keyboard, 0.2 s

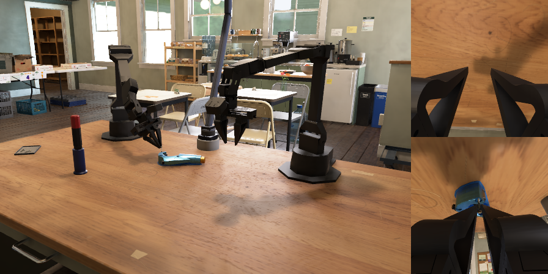R -182 387 1301, 58 76 -29, 49 -4 87, 6. L 76 282 993, 0 100 0, 84 0 -54, 34. Camera 450, 0 26 96, 100 0 0

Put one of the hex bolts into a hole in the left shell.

R> d1 f2 x6
